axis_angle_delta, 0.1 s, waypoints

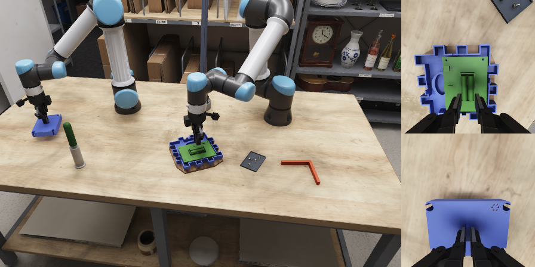R 345 -735 88, -1 0 -100, -95 -30 1, 7. L 436 38 116, 0 0 -100, 90 43 0, 26. Camera 1449 198 917, -79 -11 -60, -14 99 0

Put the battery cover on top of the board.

right position: 0.4 1.9 3.9; rotation: -0.01 -0.01 1.00 7.6; gripper: 0.0
left position: -0.2 3.7 -0.2; rotation: 0.01 0.00 -1.00 15.1; gripper: 0.9
